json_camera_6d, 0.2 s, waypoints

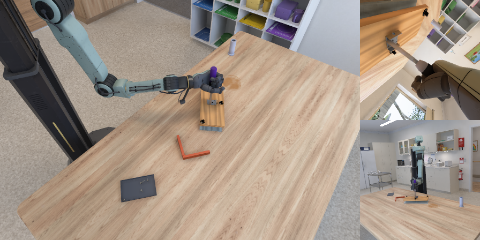R 219 -154 1077, 90 35 -28, 44 -64 63, 0, tips 44 76 123, 27 49 78, 7 48 77, -14 45 71. Base. Camera 945, 0 -63 -78
{"arm": {"position": [0.219, -0.154, 1.077], "rotation": [-0.044, 0.688, 0.724, 0.442, -0.637, 0.632], "gripper": 0.000, "thumb": [0.044, 0.076, 0.123], "index": [0.027, 0.049, 0.078], "middle": [0.007, 0.048, 0.077], "ring": [-0.014, 0.045, 0.071]}, "base": [0.000, 0.000, 0.000]}

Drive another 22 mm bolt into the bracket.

{"arm": {"position": [0.202, -0.181, 1.091], "rotation": [0.060, 0.813, 0.579, 0.460, -0.538, 0.707], "gripper": 0.000, "thumb": [0.044, 0.077, 0.123], "index": [0.028, 0.056, 0.070], "middle": [0.007, 0.056, 0.072], "ring": [-0.014, 0.047, 0.068]}, "base": [0.000, 0.000, 0.000]}
